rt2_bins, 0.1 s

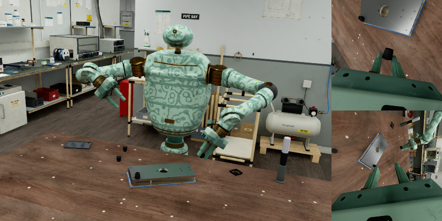R 455 -171 1114, -2 77 -64, -1 64 77, 44. L 504 264 938, 23 -47 -85, -47 72 -52, 26. Base. Camera 1757 454 1515, -92 -27 -29, -30 95 5

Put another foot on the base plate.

0 128 129 127 128 128 128 154 128 111 135 120 133 136 209 128 128 128
